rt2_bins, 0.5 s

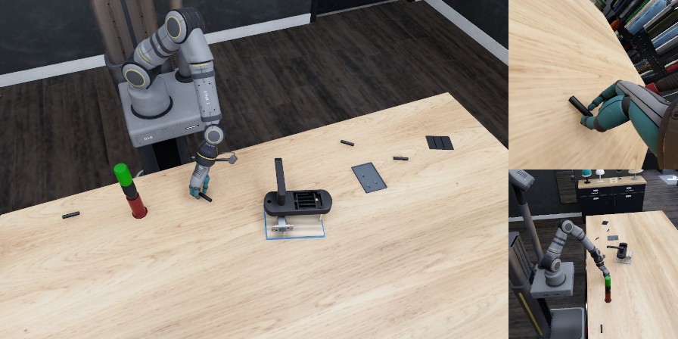R 428 72 773, 0 0 -100, 56 -83 0, 7, tips 13 26 104, 13 53 105, 5 36 63. Base. Camera 1144 -12 1789, -58 22 -79, 35 94 0

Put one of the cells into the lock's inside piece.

0 128 128 128 128 128 128 255 128 131 128 128 123 128 128 128 128 128 128 128
